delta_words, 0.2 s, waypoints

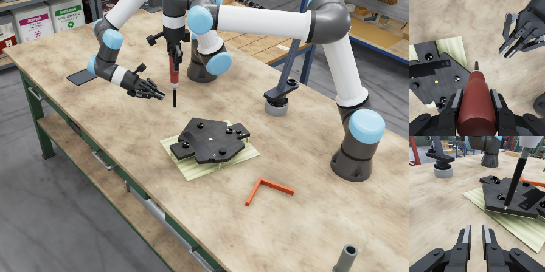R -148 945 1378, 92 33 -21, -20 -8 -98, 15. L -77 753 1304, 0 100 1, -34 -1 94, 36. Camera 1063, 3 64 77, 100 -4 0

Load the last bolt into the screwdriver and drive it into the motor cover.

R left 13 up 17 away 11 tipnear 2 ccw 8 tipleft 17 L right 18 down 6 near 44 ccw 1 close 36
